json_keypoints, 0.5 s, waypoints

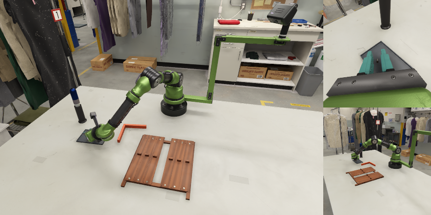R 369 -383 40, -40 -77 -50, -89 46 0, 24. Camera 987 174 691, -80 -21 -56, -24 97 -2
{"arm": {"points": [417.1, -290.7, 100.6, 388.8, -393.0, 40.5, 349.8, -372.7, 40.4]}}

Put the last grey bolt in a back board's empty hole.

{"arm": {"points": [424.0, -293.4, 90.0, 386.9, -392.1, 30.7, 359.9, -377.0, 30.5]}}
